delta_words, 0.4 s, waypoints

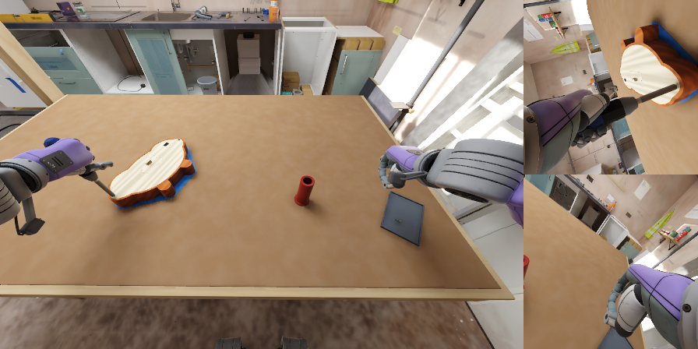R 308 355 284, 10 99 13, 17 -14 98, 0, tips 18 40 107, 19 52 108, 7 45 62, -10 43 56. L -477 312 326, -70 38 61, -66 -3 -75, 0, tips 63 -97 79, 20 -30 75, 5 -28 63, -11 -27 55. Base. Head 0 50. Camera 1248, 0 76 64, 100 0 0

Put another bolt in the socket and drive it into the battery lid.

R left 36 up 34 away 3 tipaway 3 ccw 16 tipright 4t502515491i503485489m500500500r500499501 L down 5 near 1 tipaway 0 open 1t501501500i501498493m500497496r500497497 B500500500
